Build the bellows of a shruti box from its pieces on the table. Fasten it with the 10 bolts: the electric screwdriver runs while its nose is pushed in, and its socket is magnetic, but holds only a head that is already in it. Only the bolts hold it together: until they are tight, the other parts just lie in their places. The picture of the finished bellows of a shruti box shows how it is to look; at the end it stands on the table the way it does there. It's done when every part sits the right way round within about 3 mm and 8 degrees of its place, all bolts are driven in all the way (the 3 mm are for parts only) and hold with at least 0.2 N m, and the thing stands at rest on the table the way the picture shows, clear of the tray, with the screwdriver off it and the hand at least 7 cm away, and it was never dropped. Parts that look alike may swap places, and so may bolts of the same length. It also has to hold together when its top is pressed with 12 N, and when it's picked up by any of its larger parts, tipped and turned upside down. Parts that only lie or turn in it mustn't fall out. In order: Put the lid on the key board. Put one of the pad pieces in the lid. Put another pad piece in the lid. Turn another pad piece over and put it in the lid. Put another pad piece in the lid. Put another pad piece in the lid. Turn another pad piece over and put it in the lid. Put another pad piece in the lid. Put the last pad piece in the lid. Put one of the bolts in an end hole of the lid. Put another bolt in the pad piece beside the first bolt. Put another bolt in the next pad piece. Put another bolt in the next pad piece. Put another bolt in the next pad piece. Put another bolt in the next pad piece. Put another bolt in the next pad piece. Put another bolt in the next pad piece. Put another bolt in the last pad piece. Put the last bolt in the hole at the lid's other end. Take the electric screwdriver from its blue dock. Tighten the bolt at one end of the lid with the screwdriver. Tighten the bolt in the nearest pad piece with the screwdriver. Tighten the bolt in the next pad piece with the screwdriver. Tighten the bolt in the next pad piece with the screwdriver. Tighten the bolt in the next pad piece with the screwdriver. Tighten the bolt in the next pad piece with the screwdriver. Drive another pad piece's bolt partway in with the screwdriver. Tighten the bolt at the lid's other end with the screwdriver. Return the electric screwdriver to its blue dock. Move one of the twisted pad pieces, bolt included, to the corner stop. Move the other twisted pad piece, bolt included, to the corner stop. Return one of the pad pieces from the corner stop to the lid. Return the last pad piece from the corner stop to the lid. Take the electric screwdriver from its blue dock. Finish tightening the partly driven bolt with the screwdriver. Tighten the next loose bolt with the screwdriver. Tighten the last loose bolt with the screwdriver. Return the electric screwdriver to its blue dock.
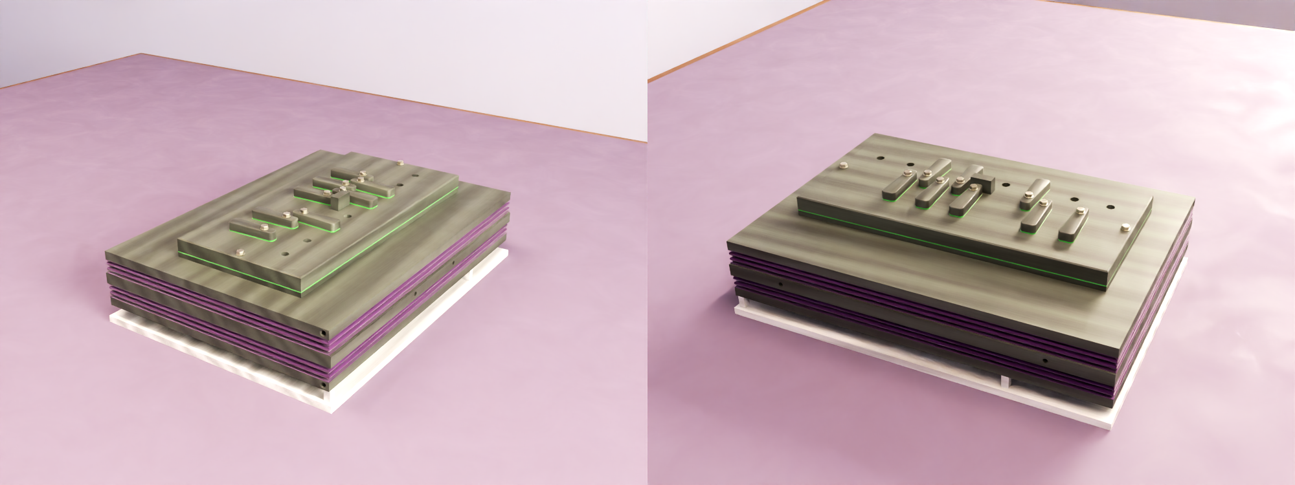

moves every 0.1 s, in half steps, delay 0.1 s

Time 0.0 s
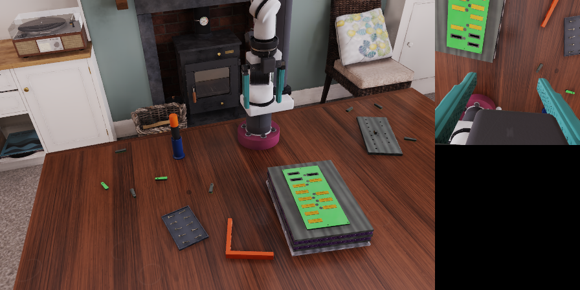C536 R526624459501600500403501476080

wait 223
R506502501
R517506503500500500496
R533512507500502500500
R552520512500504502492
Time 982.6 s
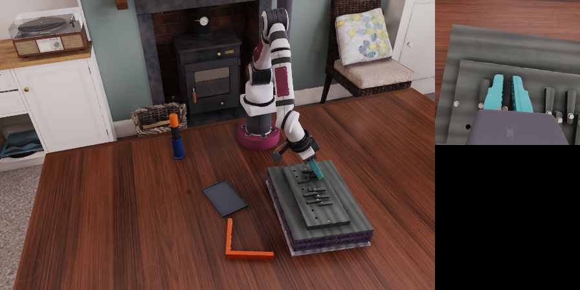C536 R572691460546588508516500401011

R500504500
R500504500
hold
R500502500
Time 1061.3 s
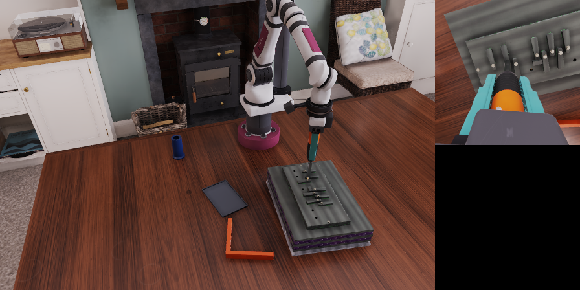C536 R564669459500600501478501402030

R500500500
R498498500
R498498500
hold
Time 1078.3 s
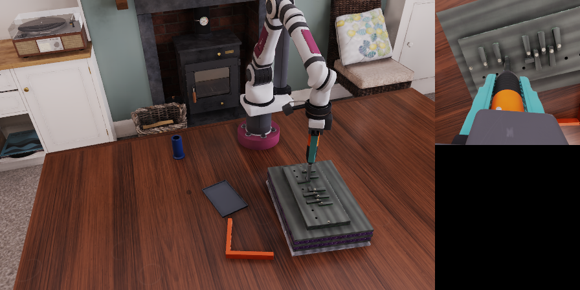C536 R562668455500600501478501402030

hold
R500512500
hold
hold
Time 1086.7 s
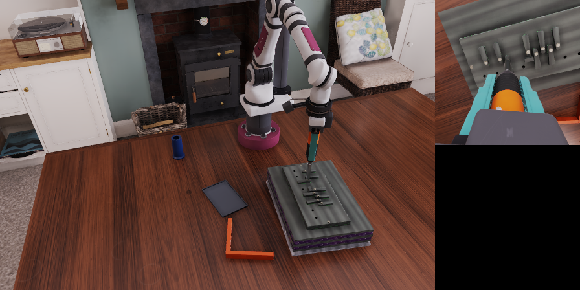C536 R562665455500600500478500402030

R453462509
R431468515500504500500
R416474517
R405476525502504502500
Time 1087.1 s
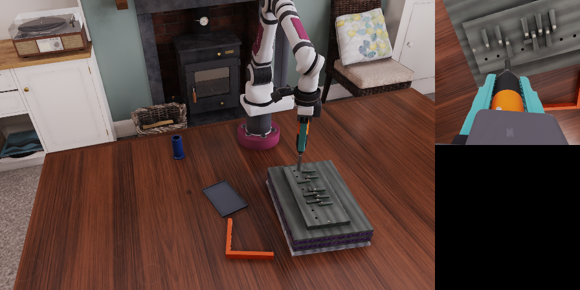C536 R550657457501600499476500403030

R399476530503506504500
R400480532503506504500
R402484533502504502500
R406486535500504502500
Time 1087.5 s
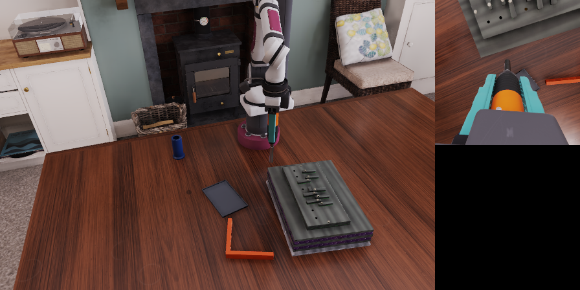C536 R529653464501600500472501404030

R407488541500506502500
R406490545
R405494551503504504500
R410498559503506504500
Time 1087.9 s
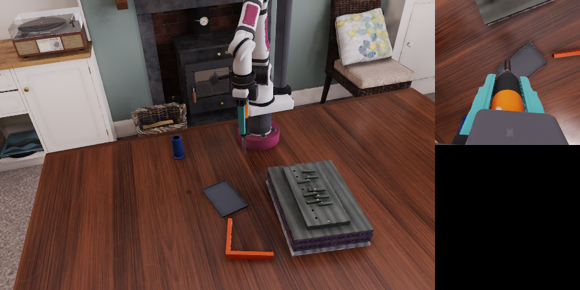C536 R506650474501600500469500405030

R415500566502506502500
R417502566502504502500
R419504563503504504500
R419506563503506504500
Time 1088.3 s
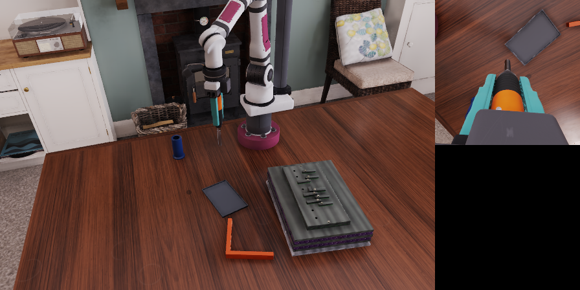C536 R490651486502600500466500406030

R421510565502506502500
R422514569502504502500
R423514575503504504500
R427516576503506504500
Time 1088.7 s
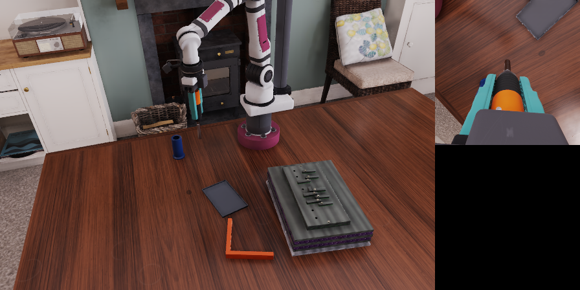C536 R473654500501600500462500407030

R431520576502506502500
R436526573502504502500
R442532568502504502500
R456540553
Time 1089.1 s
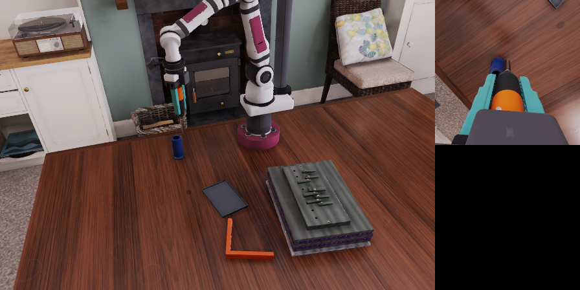C536 R458659516501600500458500409030

R469546537500502502500
R483554521
R493562509
R498564500
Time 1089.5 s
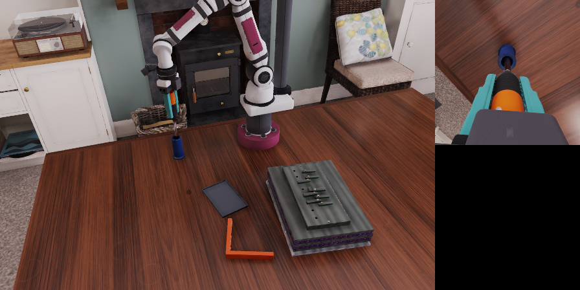C536 R453672523501600500457500410030

R499564496
R500556498
R502548500
R502538500
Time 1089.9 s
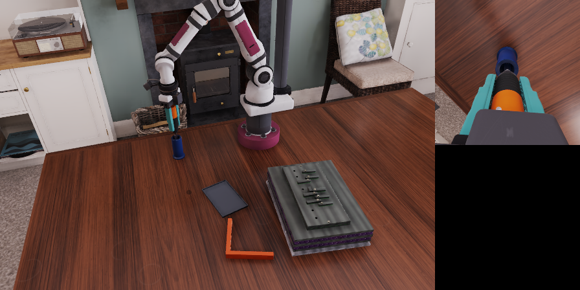C536 R453684523501600500457500410030

R500528500
R500518502
R500512502
R498508500
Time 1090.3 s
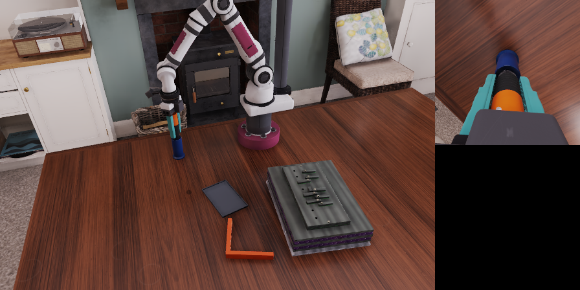C536 R453689523501600500457500410030

hold
R500502500
hold
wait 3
R500502500500500500522
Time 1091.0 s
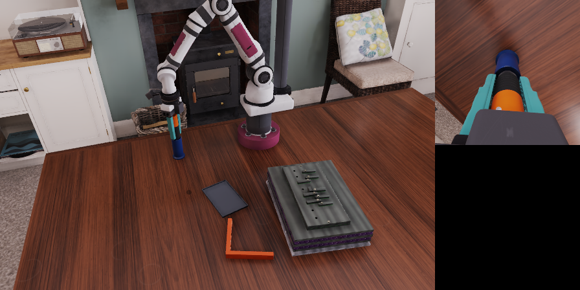C536 R453690523501600500457500410030

hold
hold
hold
R500498500
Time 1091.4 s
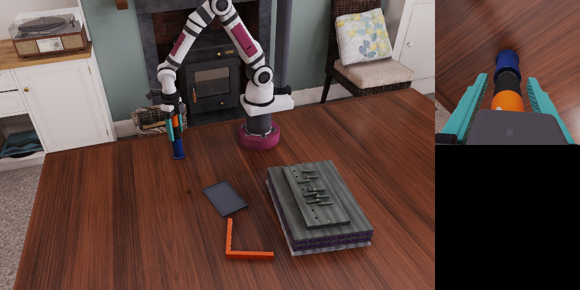C536 R453690523501600500457500410052

R500490500
R500480500500500500504
R500464500
R500446498500500500507
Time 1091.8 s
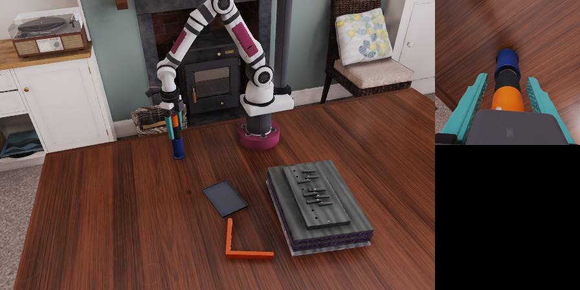C536 R453685523500600500457500410056

R500430500
R502422502
R503426504
R500440502502500500503
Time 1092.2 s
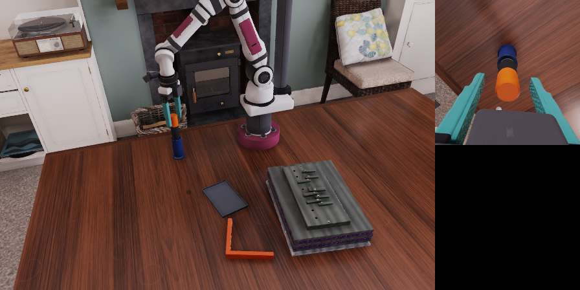C536 R453668523500600500457500410062

R500458498
R500472498500500498500
R500486498
hold
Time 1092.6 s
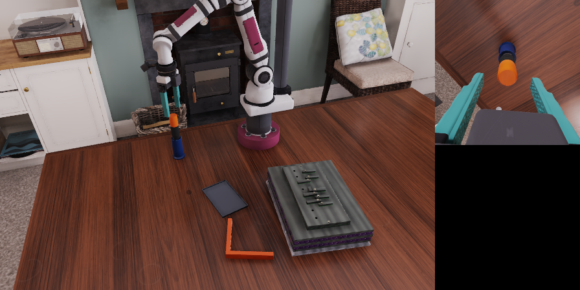C536 R453663523500600500457500410062

hold
hold
hold
hold
